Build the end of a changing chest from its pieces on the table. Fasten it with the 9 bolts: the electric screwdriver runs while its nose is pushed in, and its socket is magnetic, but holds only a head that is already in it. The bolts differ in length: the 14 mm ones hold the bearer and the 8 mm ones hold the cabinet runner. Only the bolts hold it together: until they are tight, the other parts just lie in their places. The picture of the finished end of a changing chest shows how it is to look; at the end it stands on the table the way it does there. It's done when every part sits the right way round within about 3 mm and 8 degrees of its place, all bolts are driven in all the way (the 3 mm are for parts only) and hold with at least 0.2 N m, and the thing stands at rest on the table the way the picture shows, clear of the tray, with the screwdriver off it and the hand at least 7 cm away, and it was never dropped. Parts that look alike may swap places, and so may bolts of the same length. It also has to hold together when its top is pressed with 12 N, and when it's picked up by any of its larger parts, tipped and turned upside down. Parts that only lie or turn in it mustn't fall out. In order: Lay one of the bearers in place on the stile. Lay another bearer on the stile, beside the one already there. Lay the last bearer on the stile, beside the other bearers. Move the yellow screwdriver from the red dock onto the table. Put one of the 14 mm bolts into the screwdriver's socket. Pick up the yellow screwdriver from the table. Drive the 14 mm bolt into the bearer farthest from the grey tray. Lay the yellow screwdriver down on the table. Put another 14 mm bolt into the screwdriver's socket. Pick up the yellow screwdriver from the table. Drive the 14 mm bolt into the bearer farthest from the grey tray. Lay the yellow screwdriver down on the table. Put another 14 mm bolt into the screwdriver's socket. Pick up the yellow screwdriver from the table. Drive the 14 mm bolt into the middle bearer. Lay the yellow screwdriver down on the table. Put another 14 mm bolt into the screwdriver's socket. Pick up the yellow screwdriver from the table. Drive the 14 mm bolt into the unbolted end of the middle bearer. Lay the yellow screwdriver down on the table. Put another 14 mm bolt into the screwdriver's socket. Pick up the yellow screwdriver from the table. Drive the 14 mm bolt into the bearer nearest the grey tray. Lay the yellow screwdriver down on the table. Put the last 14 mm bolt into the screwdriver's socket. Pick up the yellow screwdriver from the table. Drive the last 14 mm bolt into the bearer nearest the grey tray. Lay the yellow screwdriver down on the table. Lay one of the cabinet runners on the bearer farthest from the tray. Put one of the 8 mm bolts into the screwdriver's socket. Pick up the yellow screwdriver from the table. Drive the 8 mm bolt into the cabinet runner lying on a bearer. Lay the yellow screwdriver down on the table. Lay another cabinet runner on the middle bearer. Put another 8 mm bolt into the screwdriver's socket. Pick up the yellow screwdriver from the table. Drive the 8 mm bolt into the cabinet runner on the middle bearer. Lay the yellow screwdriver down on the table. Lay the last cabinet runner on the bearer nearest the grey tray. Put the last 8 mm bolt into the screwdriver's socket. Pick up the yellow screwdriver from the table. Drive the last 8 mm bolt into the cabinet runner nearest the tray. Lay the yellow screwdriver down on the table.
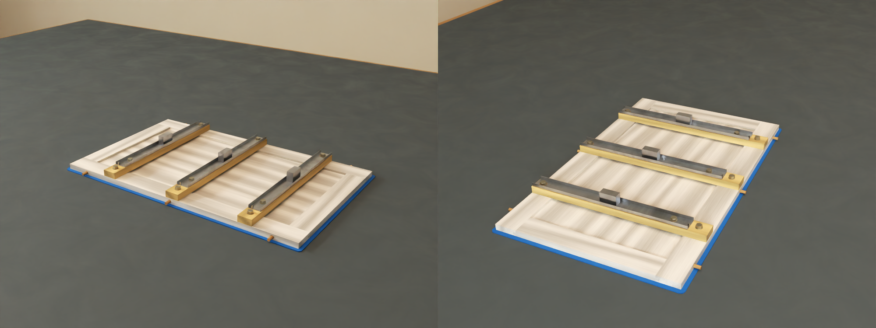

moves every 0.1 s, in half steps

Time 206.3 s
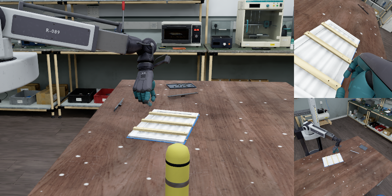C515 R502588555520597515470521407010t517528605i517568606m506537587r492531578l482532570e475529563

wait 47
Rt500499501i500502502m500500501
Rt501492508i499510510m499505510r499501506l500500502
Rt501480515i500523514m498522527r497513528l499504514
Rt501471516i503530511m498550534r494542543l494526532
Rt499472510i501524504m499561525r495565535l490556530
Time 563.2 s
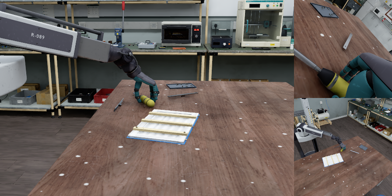C515 R496594599500600500592500539044t515517622i521578623m504574623r487576620l472579607e455537567

Rt500503500i500495500m500495500r500494500l500495501
Rt500504500i500494500m500495500r500494500l500494500
Rt500505500i500493500m500495500r500494500l500495500
Rt500505500i500493500m500495500r500493500l500495500
Rt500500499i500493500m500495500r500493499l500494500
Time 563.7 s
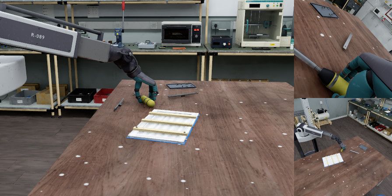C515 R496594599500600500592500539032t515521622i521569623m504568623r487567620l472571608e455537567

Rt500499500i500493500m500500499r500499499l500494500
Rm500501499l500494500
Rt500508498i500497499m500498499r500498499l500495500
Rt501514497i500496499m500496499r500499500
hold
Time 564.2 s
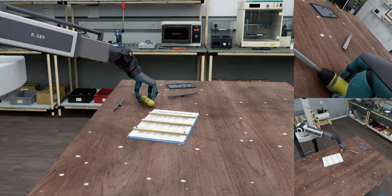C515 R496594599500600500592500539031t515520622i521566623m504567622r487566619l472563608e455537567

Ri500494499l501500500
Rt501511498r501497499
Rm500496499
Ri499494499l500499500
Rt501513497i499493498
Rt502524493i499487497m501493498r500497499
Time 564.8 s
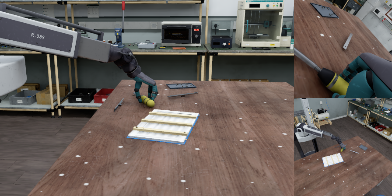C515 R496594599500600500592500539029t515522622i521566623m504566623r488566619l472562608e455537567

Rt504536486i499480494m501489496r500495499l500498500
Rt504539483i499478494m501488496l500497500
Ri499478493m500487495
R501498498t504539483i500477493r500494498
Ri500477493l501499500
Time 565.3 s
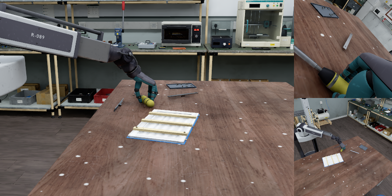C515 R496594599500600500592500539028t516523622i521566623m504566623r487565619l472561608e455537567

hold
hold
hold
hold
Rl499500500
hold
hold
Rr501495499
Rl501500500
hold
hold
Rr500494498l500499500
hold
hold
hold
Rt503539482
hold
hold
Rt503539483m501487495
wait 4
Rt502539483
hold
Rt502537484i499479493r501495499
R501494498t501534487i499481495m500489496
R503486499t501531488i499482495r501496499
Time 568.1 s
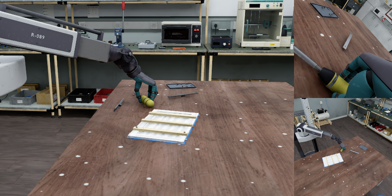C515 R496594599500600500592500539028t516523622i522565623m504565623r488565619l472561608e455537567

R506472505t500530489i498483495m501490496
R514458512t500528490
R522456523500498500500t500527491i499484496
R529460531502496501500i500485496m500491497
R533482537t500527491
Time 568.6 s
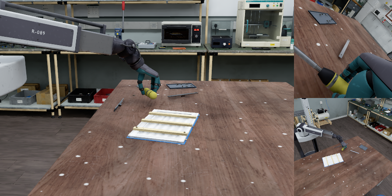C515 R500585604500600500592500540028t516522622i521565623m505565623r488565619l472561608e459530571

R534506535503498499500t499526491
R528524528503498499500i500486497r500497499
R521532520
R512528511500498500500
R505518503t499525492
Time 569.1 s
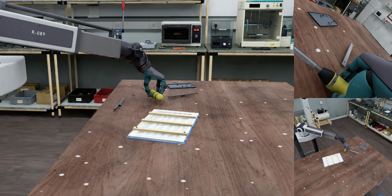C515 R507591611500600501591500542028t515522622i521566623m504565623r487565619l472561608e466535578

R501506498
hold
hold
Ri499487497
Rt500526492
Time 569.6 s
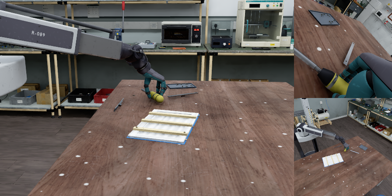C515 R507592611500600501591500542028t515522622i521565623m504565623r487565619l472561608e466536578

R501498498
hold
hold
Rl499500500
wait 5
Rl501500500
hold
hold
R501500498
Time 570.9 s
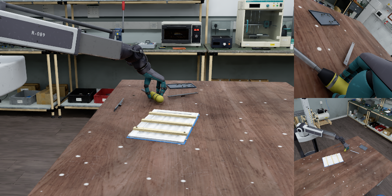C515 R507592611500600501591500542028t515522622i520565623m504565623r487565619l472561608e466536578

R501502498i500487497l499499500
R501502498502502501500
R501502498
R499502497
R499502497
